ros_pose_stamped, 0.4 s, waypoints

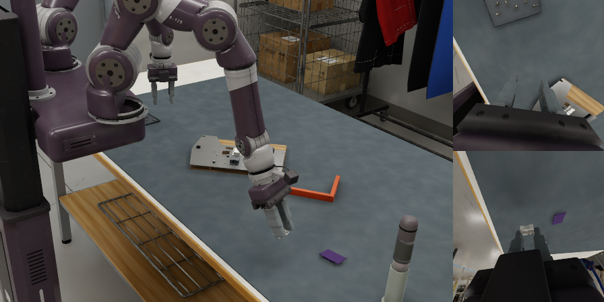R 333 -457 106, 14 -41 -90, 96 28 3, 24. L 454 305 151, -1 0 -100, 93 -38 0, 46. Base. Camera -418 -1230 845, 53 71 -45, 81 -59 2
right_pose: {position: {x: 0.3327, y: -0.4571, z: 0.1061}, orientation: {x: 0.588, y: 0.778, z: -0.123, w: 0.185}}
right_gripper: {position: 0.0242}
left_pose: {position: {x: 0.4544, y: 0.3054, z: 0.1510}, orientation: {x: -0.829, y: -0.559, z: 0.004, w: 0.000}}
left_gripper: {position: 0.0459}
base: {forward: 0.0000, left: 0.0000, turn_left: 0.000}

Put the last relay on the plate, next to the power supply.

right_pose: {position: {x: 0.3527, y: -0.3268, z: 0.1226}, orientation: {x: 0.623, y: 0.781, z: -0.004, w: 0.050}}
right_gripper: {position: 0.0182}
left_pose: {position: {x: 0.4494, y: 0.2903, z: 0.1646}, orientation: {x: -0.774, y: -0.632, z: 0.027, w: -0.031}}
base: {forward: 0.0000, left: 0.0001, turn_left: 0.000}
